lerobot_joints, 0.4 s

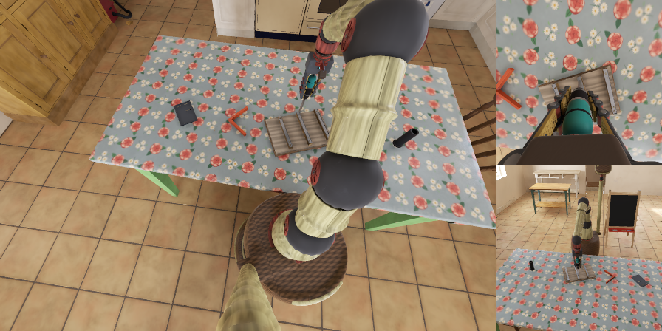R joints 29 18 26 80 2 56 -10, 579 -296 950, 1 2 -100, -34 -94 -2, 34. Torso joints 155. Base. Camera 35 169 1623, 38 -13 -92, -31 -95 0
{"j1.pos": 29.0, "j2.pos": 18.1, "j3.pos": 26.5, "j4.pos": 79.5, "j5.pos": 1.9, "j6.pos": 56.4, "j7.pos": -9.8, "grip.pos": 25, "t1.pos": 154.5, "forward.pos": 0.0, "left.pos": 0.0, "turn_left.pos": 0.0}

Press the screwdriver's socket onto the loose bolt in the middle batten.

{"j1.pos": 28.6, "j2.pos": 18.3, "j3.pos": 26.5, "j4.pos": 79.2, "j5.pos": 1.2, "j6.pos": 56.4, "j7.pos": -33.6, "grip.pos": 0, "t1.pos": 154.6, "forward.pos": -0.1, "left.pos": -0.2, "turn_left.pos": 0.0}
